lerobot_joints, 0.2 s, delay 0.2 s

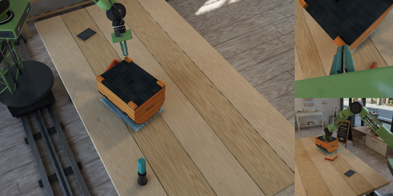R joints 20 45 91 -64 33 110, 939 -439 210, 23 -61 -76, -96 -27 -8, 6. Torso joints 617. Base. Camera 1114 -1678 1368, -3 63 -77, 100 4 -1
{"j1.pos": 19.6, "j2.pos": 45.1, "j3.pos": 90.7, "j4.pos": -64.4, "j5.pos": 33.3, "j6.pos": 109.9, "grip.pos": 6, "t1.pos": 617.2, "forward.pos": 0.0, "left.pos": 0.0, "turn_left.pos": 0.0}

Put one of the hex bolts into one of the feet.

{"j1.pos": 19.6, "j2.pos": 45.4, "j3.pos": 90.9, "j4.pos": -65.1, "j5.pos": 33.1, "j6.pos": 110.7, "grip.pos": 0, "t1.pos": 617.2, "forward.pos": 0.0, "left.pos": 0.0, "turn_left.pos": 0.0}
